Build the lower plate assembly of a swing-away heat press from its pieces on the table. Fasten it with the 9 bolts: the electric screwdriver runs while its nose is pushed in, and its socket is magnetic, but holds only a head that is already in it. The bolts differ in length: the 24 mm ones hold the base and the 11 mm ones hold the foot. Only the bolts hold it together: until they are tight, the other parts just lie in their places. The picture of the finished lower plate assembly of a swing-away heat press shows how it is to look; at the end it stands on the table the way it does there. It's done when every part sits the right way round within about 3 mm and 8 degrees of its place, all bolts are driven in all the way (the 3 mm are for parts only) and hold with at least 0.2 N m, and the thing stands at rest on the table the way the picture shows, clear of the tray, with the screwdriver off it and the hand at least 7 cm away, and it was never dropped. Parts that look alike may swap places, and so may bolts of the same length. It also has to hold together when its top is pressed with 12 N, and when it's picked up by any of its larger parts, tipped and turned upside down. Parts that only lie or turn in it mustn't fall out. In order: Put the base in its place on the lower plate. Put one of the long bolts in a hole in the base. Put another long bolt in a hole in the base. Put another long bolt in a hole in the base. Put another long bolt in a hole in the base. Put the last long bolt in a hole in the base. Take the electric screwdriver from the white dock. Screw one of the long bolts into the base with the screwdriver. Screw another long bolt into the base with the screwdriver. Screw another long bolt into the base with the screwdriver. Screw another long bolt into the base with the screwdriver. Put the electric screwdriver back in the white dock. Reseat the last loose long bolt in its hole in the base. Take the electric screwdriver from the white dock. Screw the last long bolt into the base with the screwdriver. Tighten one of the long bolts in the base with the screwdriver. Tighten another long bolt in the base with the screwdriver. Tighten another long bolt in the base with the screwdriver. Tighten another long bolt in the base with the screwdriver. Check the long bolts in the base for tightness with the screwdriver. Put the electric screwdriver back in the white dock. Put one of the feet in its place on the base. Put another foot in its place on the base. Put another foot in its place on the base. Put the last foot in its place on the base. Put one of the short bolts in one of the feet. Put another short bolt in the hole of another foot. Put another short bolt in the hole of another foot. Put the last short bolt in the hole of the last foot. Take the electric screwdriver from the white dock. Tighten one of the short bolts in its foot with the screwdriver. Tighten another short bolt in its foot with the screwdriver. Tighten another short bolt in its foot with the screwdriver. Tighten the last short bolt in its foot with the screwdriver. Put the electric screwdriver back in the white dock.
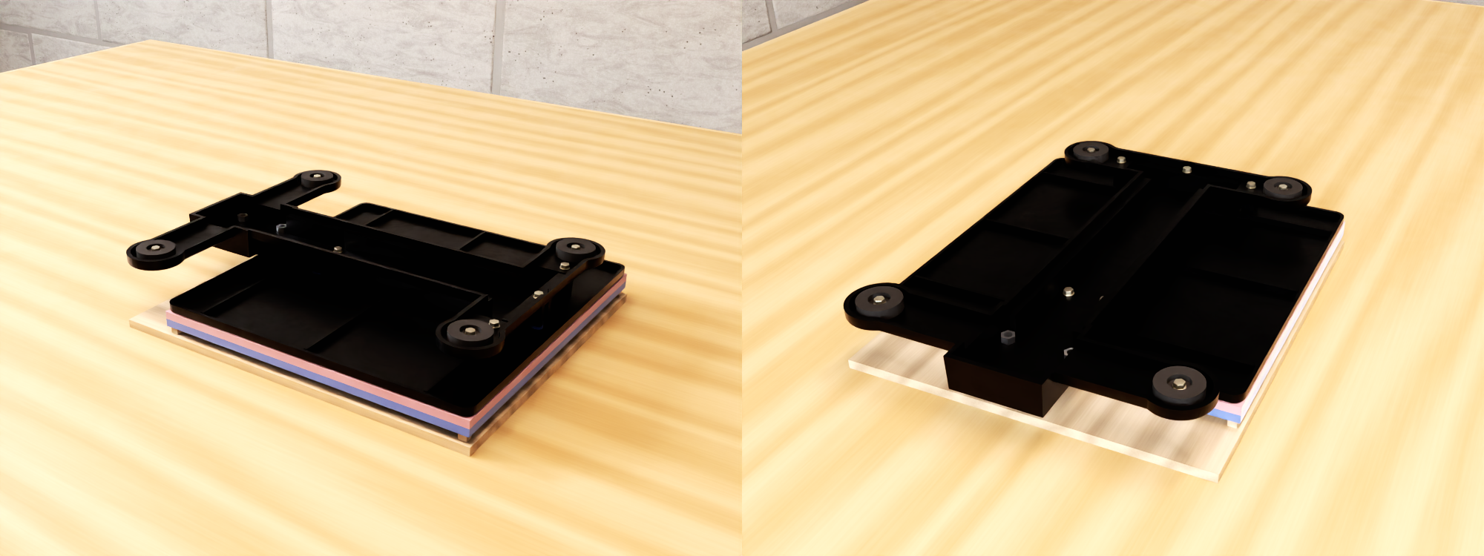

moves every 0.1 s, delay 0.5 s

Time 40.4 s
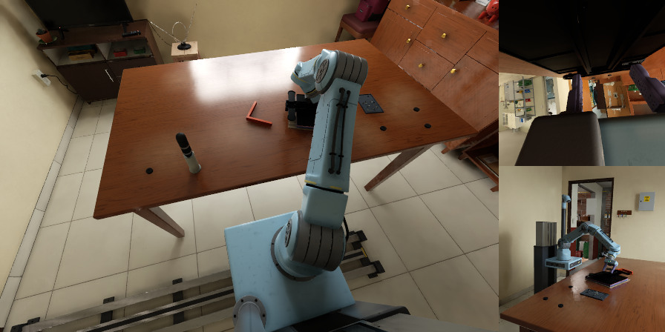C558 R587648426564576491513501599064e557568360

hold
hold
B500495500
B500485500
B500473500
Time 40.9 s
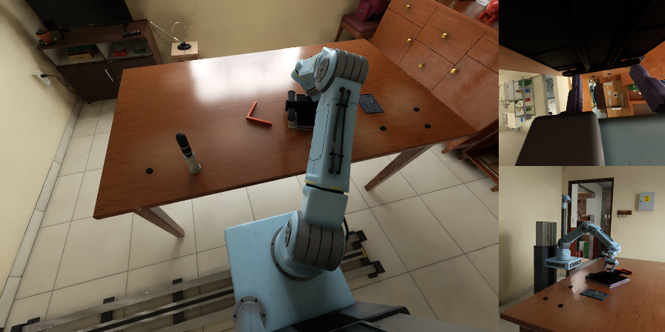C558 R587647427564576491513500599064e556567360

B500462500
B500453500
B500446500
B500440500
B500437500
B500436500
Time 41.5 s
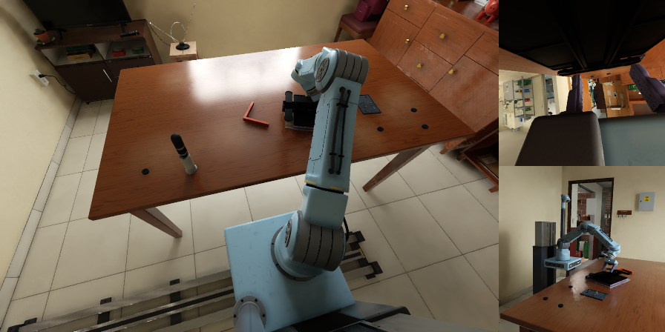C558 R588647427564576491513500599064e557567360

B500439500
B500442500
B500448500
B500456500
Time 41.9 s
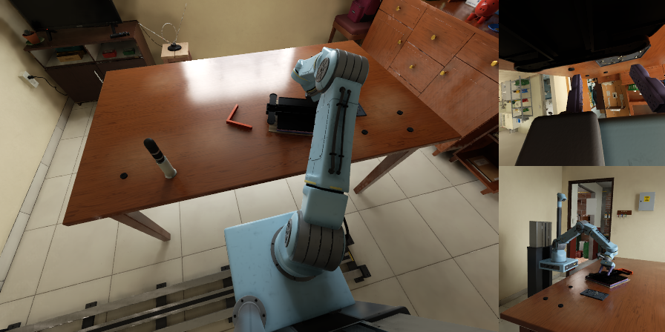C558 R587647427564576491513501599064e556568360

B500466500
B500477500
B500488500
hold
